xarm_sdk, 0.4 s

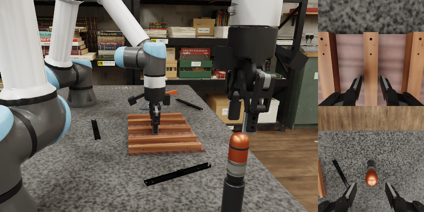R 522 -443 234, -1 -1 -100, 0 -100 1, 62. L 404 12 35, 0 0 -100, -4 100 0, 42. Camera 337 -841 379, 9 95 -30, 100 -9 1
right.set_servo_cartesian([521.5, -442.9, 233.5, 179.7, 0.6, 0.0])
right.set_gripper_position(616)
left.set_servo_cartesian([403.7, 11.9, 34.9, -180.0, 0.1, -177.9])
left.set_gripper_position(415)

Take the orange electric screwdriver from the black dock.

right.set_servo_cartesian([521.1, -444.6, 179.0, 179.7, 0.6, 0.0])
left.set_servo_cartesian([403.7, 11.9, 34.9, -179.9, 0.2, -177.9])
